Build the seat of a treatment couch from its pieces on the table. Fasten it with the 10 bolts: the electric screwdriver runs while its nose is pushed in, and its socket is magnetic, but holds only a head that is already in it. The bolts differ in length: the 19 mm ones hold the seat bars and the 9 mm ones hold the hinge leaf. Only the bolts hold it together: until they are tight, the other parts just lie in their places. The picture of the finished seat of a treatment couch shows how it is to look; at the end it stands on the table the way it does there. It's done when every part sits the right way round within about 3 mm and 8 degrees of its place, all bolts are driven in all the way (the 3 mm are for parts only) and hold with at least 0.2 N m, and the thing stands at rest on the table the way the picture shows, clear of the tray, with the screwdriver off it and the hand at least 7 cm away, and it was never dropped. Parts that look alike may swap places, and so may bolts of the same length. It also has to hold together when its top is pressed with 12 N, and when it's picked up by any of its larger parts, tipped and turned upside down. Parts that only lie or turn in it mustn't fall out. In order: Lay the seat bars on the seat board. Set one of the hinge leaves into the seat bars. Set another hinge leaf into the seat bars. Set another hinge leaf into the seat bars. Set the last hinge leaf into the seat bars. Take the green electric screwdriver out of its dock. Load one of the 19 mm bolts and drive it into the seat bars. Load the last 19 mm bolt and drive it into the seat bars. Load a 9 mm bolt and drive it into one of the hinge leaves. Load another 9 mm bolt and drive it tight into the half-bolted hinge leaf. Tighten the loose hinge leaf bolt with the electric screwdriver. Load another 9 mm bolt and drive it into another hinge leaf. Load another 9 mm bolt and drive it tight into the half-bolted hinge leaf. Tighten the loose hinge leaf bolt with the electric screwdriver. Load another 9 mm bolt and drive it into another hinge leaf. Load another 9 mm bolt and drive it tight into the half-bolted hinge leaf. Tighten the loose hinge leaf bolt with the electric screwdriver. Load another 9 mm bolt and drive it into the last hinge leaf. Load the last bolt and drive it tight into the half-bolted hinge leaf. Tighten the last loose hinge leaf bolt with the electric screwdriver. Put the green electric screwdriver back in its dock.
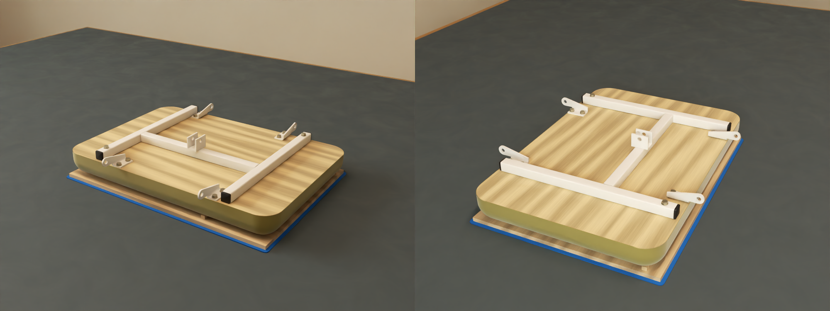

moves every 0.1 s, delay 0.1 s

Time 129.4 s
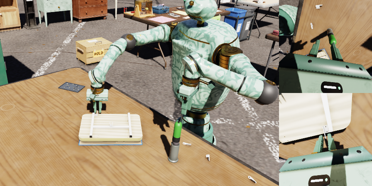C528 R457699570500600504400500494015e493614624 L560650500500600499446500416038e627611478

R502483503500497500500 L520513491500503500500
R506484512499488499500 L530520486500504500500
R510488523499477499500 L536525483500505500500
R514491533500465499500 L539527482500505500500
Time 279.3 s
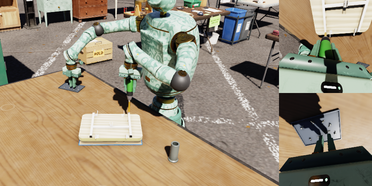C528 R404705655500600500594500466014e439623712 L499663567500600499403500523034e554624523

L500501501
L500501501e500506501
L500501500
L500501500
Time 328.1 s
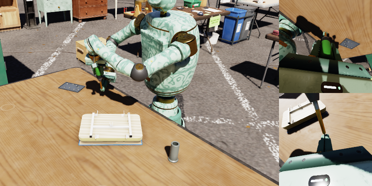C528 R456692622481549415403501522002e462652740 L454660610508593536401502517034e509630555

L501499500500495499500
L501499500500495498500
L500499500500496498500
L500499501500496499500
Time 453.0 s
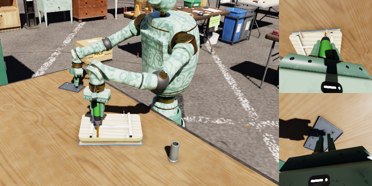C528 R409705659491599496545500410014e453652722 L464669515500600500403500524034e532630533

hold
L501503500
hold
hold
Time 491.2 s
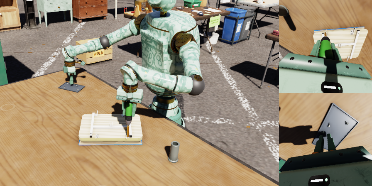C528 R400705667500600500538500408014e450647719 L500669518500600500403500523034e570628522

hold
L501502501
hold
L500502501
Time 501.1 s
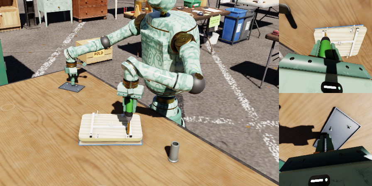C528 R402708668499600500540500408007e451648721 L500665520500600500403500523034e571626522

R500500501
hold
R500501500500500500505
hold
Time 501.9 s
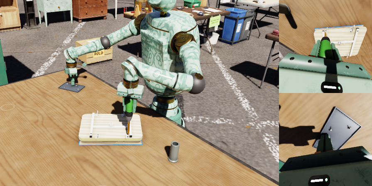C528 R402708668499600500540501408009e451648721 L500665520500600500403500523034e571625522

hold
R500500500500500500497
hold
hold
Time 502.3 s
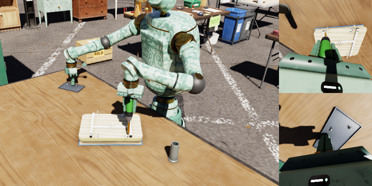C528 R402708668500600500540501408002e451648721 L500665520500600500403500523034e571626522

R501500500499500500508
hold
R500499500
R500496500
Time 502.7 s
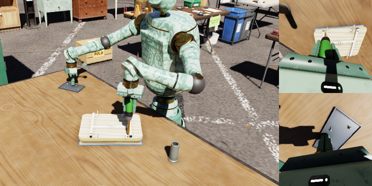C528 R402708668500600500540500408002e451649721 L500665520500600500403500523034e571626522

R499493497500500500508
R497494491
R495498488
R496502490
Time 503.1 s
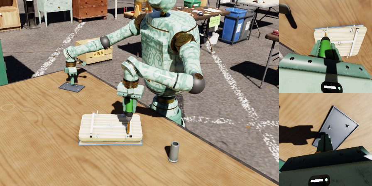C528 R401706667500600500540500408003e450648719 L500665520500600500403500523034e571626522

R498504495
R500504499
hold
R500501500
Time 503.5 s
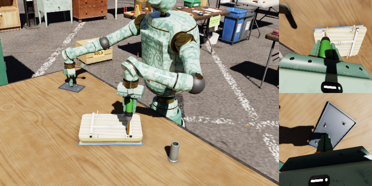C528 R400708664500600500540500408003e450648716 L500665520500600500403500523034e571626522

R500501500500500500515
R501500500500500500507
R501500501500500500497
hold
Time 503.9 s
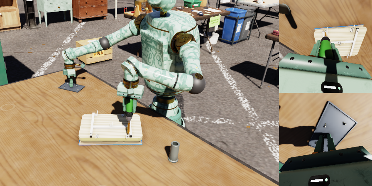C528 R400708664500600500540500408009e450648716 L500665520500600500403500523034e571626522

hold
R500499500500500500497
R500498500
R500494500500502500500
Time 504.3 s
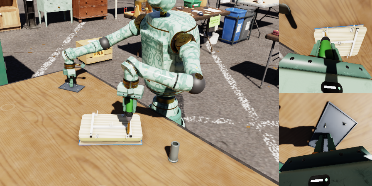C528 R400708664500600500540500408014e450648716 L500665520500600500403500523034e571626522

R500490501501508500503
R500492502501520501500
R500496503501530501500
R500498505502538502500
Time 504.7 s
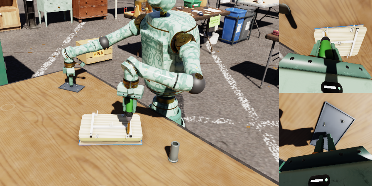C528 R400706664499600501527501404014e449647716 L500665520500600500403500523034e571625522

R500498505502543502500
R500499504502545503500
R499499504502545503500
R499499504502545504500
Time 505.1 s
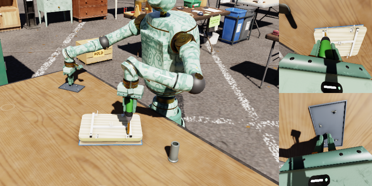C528 R399705666498600505468504405014e449647717 L500665520500600500403500523034e571626522

R500498504501542504500
R500498503501536504500
R500499503501530503500
R500500502500522503500
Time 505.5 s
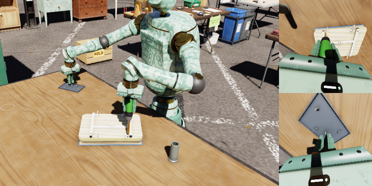C528 R399705667496600509420502440014e449646716 L500665520500600500403500523034e571626522

R500499502500514502500
R500499502500507501500
R500499501500502500500
hold
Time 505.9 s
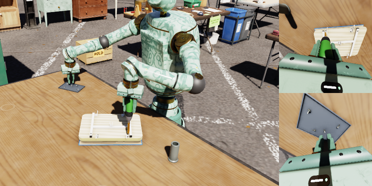C528 R399705667496599510408500460014e449646717 L500665520500600500403500523034e571626522

hold
hold
hold
hold
R501500500
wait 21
R500500500500500500497
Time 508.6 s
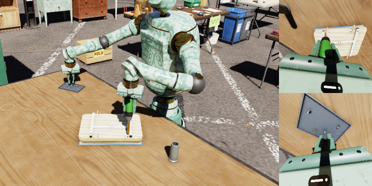C528 R399705667496599510408500460014e449646717 L500665520500600500403500523034e571626522

R500502499
R501503498
R501504498
R501504499
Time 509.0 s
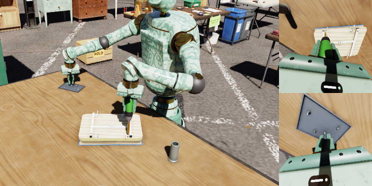C528 R399706667496599510408500460011e449647716 L500665520500600500403500523034e571626522

R501505500
R501504500
R500503500
R500502500
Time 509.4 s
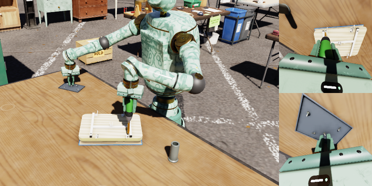C528 R399708666496599510408500460011e449648715 L500665520500600500403500523034e571626522

R501502501
R501501501
hold
R500501500
hold
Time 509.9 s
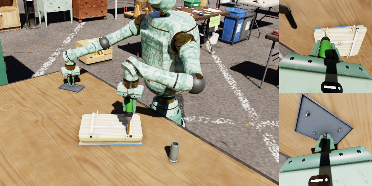C528 R399709667496599510408500460011e449648715 L500665520500600500403500523034e571626522

R501501500
hold
R500499500
hold
hold
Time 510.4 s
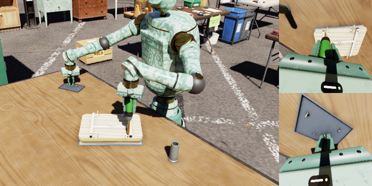C528 R399709666496599510408500460011e449648715 L500665520500600500403500523034e571626522

R501500501
hold
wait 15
R500499500500500500497
R500499501500500500509
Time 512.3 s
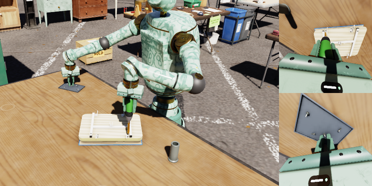C528 R399709667496599510408500460011e449648715 L500665520500600500403500523034e571626522

R501499500500500500497
R501500500
R501500500500500500497
hold
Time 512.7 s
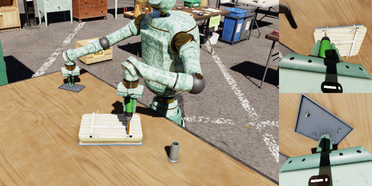C528 R399709666496599510408500460002e449648715 L500665520500600500403500523034e571626522

hold
hold
hold
R500500501500500500509
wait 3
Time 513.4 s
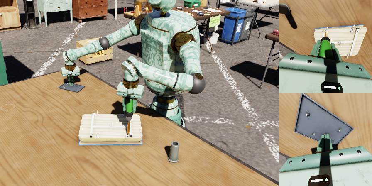C528 R399709667496599510408500460002e449648715 L500665520500600500403500523034e571626522

hold
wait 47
R500497500500499500490 L499498503
R501489500499496500500 L495497511501501500500
R502480499499490500500 L490496521503502499500
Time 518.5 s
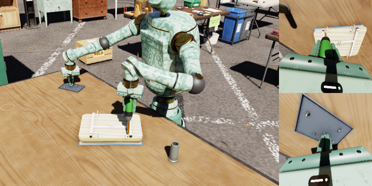C528 R399708667496599510409501459002e449648715 L500665521500600500403500523034e571626522

R504477496497475499500 L485495532504502499500
R507478493495460498500 L481494540505502499500
R509481492495452499500 L478493545505503499500
R510482493495449501500 L477492547506504499500
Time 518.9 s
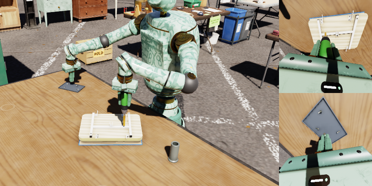C528 R401699664494600503434498425002e449646719 L493663535501600506404500526034e563626522

R510484492495449502500 L477492546506504499500
R511485492495448504500 L477492546506503500500
R512486491496448506500 L477492547506503500500e465503512
R512488491496449507500 L478492547506503500500
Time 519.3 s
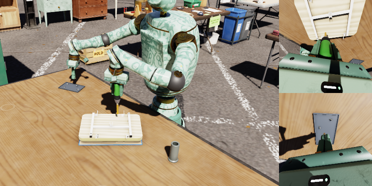C528 R406693661492599491503491400002e450645725 L482661554503599514405499531034e549625525

R513490491496449508500 L478491547506503499500
R514492490496449510500e508507510 L477491546506503500500
R516494490496449512500 L477492546506504500500
R517495490497450514500 L478492546506504500500
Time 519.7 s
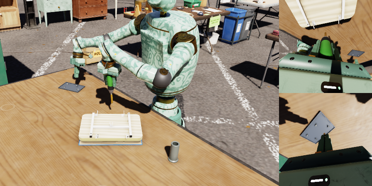C528 R411689657491597478571491430002e452647730 L473658574505597522407497535034e534626531

R518497490497450515500 L477492547507503500500
R519498489497451517500 L477492547507503500500e469504528
R519499489497451518500e512510508 L477493546506503500500
R519499489498451520500 L479493543506503501500
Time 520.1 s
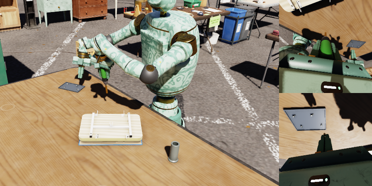C528 R418688653489593466599510494002e456649734 L463655593508595531409494540034e520626541

R519499489498452521500 L483498537505502501500
R518498489498453523500 L488503529504501501500
R518499489498454524500 L494509518
R519499489498455525500e511508507 L499510509
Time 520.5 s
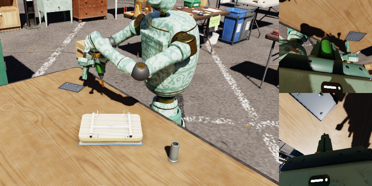C528 R426688648488589455573539556002e461653737 L456655608508593536410491542034e511627552

R519498489499455527500 L501507502500500500500
R519498489499456528500
R519498490499457530500
R520498490499458531500
